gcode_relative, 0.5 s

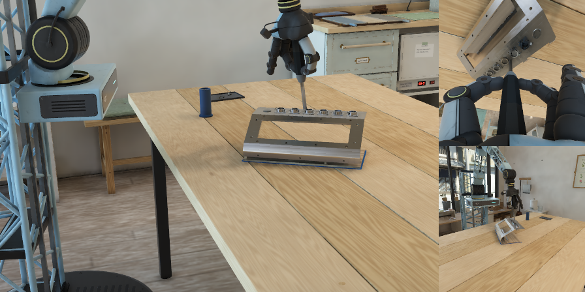R 697 71 221, 17 7 -98, -44 90 -1, 21, tips 0 -26 158, 30 106 171, 0 19 160, -30 94 176. Camera 408 -1680 579, 3 95 -31, 100 -4 -3

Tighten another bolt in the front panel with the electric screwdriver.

G91 G1 X11.6 Y-1.2 Z1.2 A0.7 B6.4 C0.0 S6.5
